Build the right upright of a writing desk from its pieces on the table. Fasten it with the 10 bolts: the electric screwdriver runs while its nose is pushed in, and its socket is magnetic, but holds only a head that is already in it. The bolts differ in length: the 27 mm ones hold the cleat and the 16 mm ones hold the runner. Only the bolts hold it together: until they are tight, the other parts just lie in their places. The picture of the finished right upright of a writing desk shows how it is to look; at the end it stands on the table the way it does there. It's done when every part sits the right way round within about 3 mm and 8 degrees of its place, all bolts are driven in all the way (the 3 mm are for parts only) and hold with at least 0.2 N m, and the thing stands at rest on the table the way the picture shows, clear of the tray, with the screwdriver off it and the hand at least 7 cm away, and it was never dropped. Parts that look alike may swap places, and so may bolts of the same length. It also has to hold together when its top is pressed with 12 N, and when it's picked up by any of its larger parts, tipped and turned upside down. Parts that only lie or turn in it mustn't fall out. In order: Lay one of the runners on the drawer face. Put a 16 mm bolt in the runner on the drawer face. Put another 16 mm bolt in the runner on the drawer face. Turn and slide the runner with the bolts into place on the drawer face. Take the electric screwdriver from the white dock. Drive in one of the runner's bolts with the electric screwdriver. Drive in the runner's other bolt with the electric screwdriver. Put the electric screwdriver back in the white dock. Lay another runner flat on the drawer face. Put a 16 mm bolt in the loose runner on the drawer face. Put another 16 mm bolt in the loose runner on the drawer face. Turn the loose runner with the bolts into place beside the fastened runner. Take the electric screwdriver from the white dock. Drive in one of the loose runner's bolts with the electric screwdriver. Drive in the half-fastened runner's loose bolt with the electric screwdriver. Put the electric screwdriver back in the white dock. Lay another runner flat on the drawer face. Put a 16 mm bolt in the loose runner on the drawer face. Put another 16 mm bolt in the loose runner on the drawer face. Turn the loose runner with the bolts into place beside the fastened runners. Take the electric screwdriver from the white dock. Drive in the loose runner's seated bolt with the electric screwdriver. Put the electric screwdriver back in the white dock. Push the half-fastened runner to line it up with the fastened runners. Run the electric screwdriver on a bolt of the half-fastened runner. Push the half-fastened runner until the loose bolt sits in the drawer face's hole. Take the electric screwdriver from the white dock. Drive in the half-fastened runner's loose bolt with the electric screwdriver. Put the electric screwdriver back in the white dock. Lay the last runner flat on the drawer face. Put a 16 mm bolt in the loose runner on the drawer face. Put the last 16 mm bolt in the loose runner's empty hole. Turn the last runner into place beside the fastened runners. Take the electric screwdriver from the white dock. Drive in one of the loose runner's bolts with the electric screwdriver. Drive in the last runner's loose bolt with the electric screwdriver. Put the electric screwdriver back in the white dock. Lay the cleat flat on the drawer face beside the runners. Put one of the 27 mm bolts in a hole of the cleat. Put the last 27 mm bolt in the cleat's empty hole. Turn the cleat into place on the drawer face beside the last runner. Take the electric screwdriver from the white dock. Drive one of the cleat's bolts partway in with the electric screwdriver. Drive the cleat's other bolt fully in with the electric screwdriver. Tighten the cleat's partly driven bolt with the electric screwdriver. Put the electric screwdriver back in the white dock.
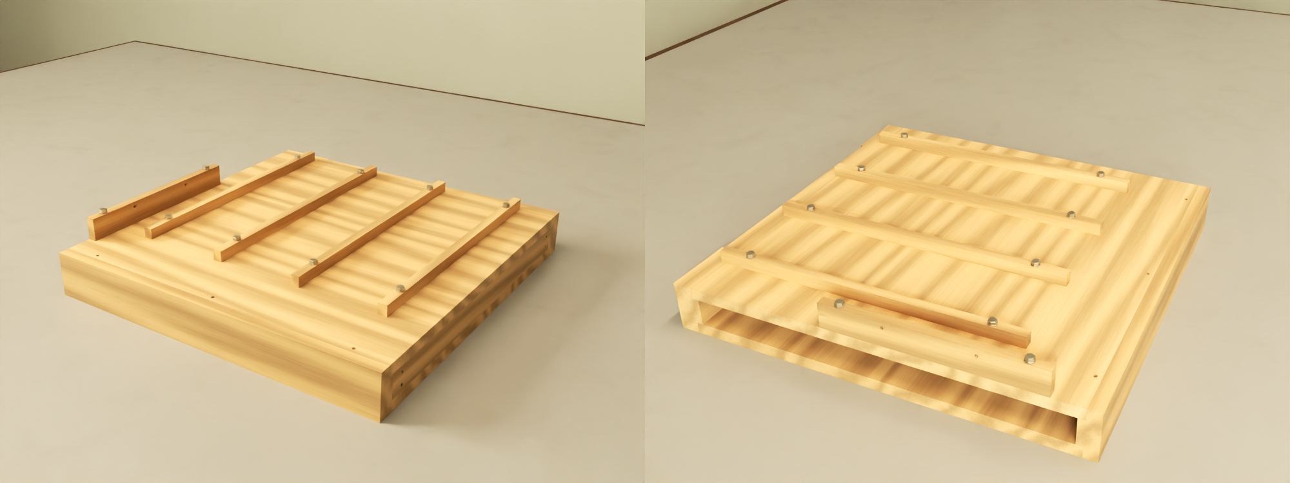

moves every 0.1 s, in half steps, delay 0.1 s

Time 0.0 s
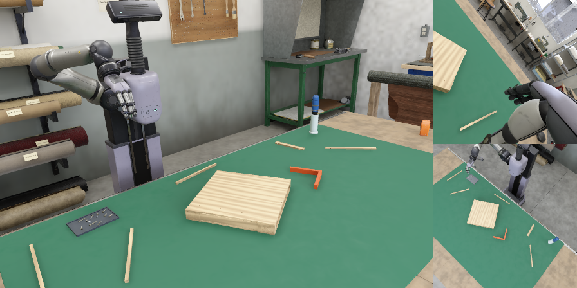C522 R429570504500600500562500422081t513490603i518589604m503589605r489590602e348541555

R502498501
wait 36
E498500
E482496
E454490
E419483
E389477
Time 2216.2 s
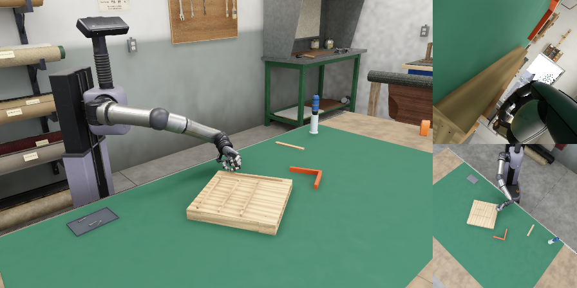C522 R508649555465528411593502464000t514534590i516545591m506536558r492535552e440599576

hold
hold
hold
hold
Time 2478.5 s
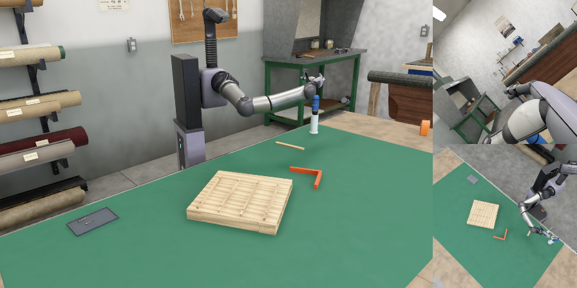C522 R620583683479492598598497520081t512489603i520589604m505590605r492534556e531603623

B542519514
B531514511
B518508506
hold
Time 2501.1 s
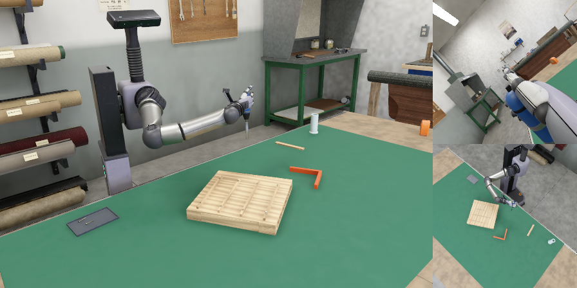C522 R524586607479492597598497521000t556579567i519550580m504544578r490548577e439606543

R514494372500542500500
R516494363500544500500
R514494362500544500500
R513494361500546500500
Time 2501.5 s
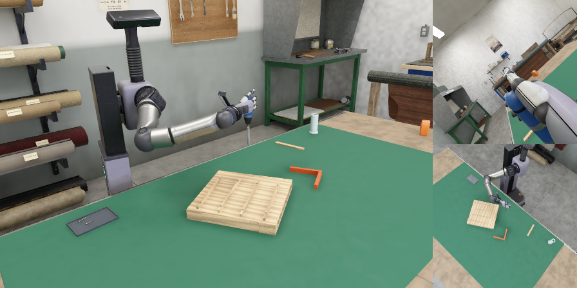C522 R527585589499491600600497501000t556579567i519550580m504544578r490548577e431608543

R513496361500546500500
R514498362500546500500
R516498363500546500500
R517498365500546500500
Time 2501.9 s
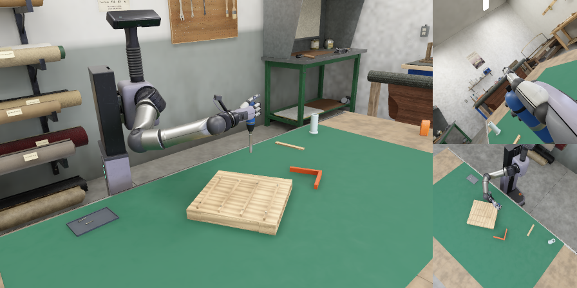C522 R530585566523490597597497476000t556579567i519550580m504544578r490548577e426609543

R517496365500546500500
R516496366500546500500
R516494366500546500500
R517496365500548500500
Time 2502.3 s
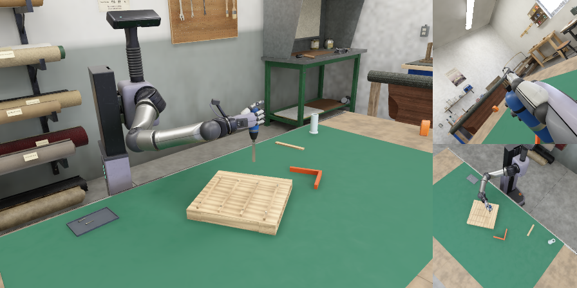C522 R534585544547490588588498453000t556579567i519550580m504544578r490548577e424608543

R517496367500548500500
R518500370500548500500m500499497
R518500370500546500500
R518500370500546500500r500499499
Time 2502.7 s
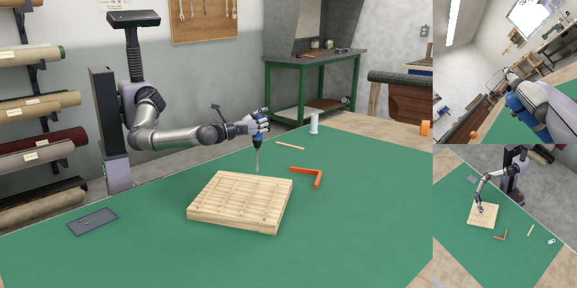C522 R537585522567489573574498432000t556579567i519550580m504544578r490548577e427606542

R519498369500546500500
R521500373500546500500
R518518389500542500500
R515542409502536501500r500499498
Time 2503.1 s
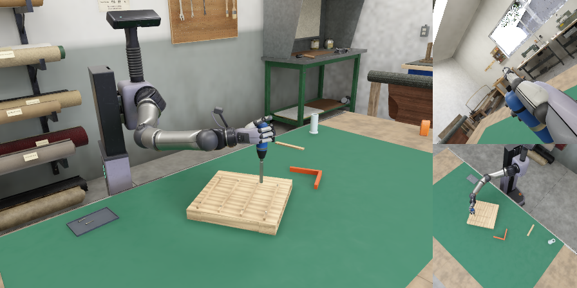C522 R541585500583489555555498416000t556579567i519550580m504544578r489548577e434604542

R511560439502524501500
R505566468m500499497
R503556490499506502500
R503542500
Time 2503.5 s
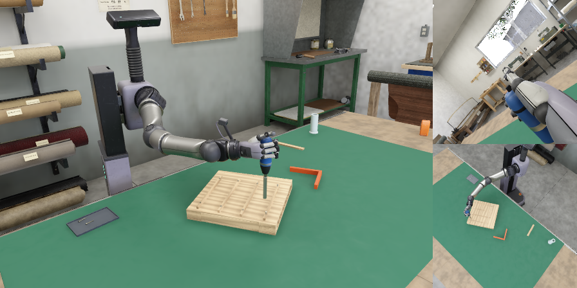C522 R543594487590488541541499409000t556579567i519549580m504544578r489548577e441606544

R502524504
hold
hold
hold
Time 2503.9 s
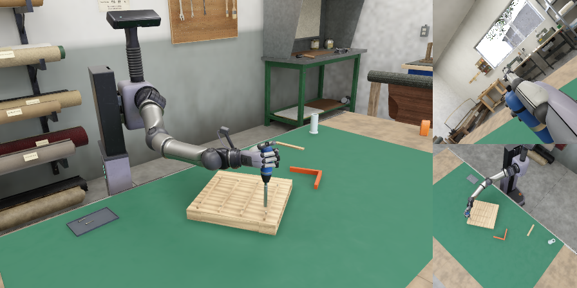C522 R544599487591488540540499409000t556579567i519549580m504544578r489548576e442608544

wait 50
R499498502
R503502493505500504500
R509506482508500506500
R516510474514500509500
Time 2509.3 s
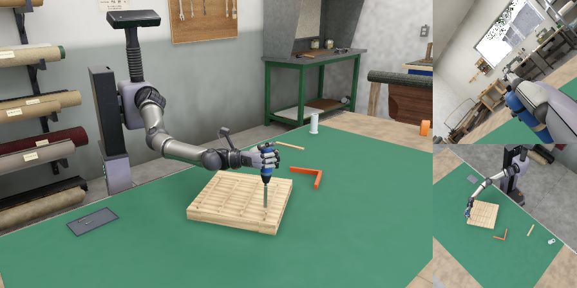C522 R544600486591489540540500408000t556579567i519549580m504544578r489548576e443608545

R520514472515500510500
R516516480514500509500e587460527
R507506485e574466526
R495496491502502504500m500499497
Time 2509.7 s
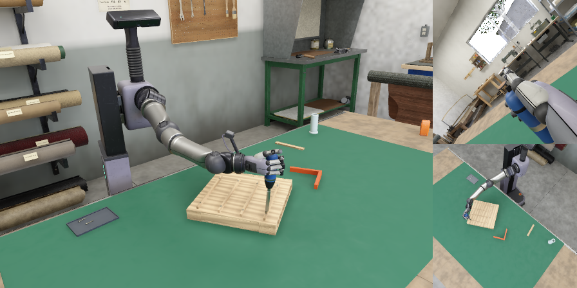C522 R547603482591489540541509409000t556579567i519549580m504544578r489548576e454603547

hold
R493496497
R496494502e507496503
Rm500499497
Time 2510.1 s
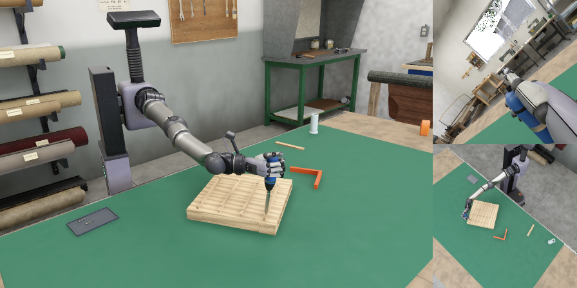C522 R547604480591490539540511409000t556579567i519549580m504543578r489548576e459600549

hold
hold
hold
hold
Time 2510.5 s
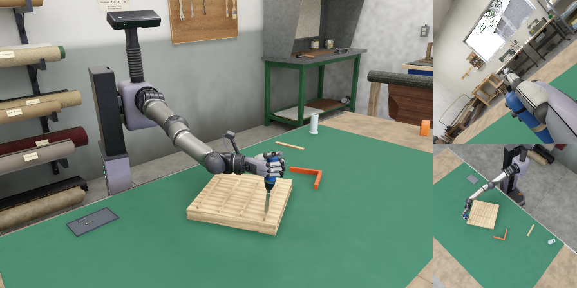C522 R547603480592490539540511409000t556579567i519549580m504543577r489548576e460600549

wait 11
R499496507
hold
hold
Re493500497
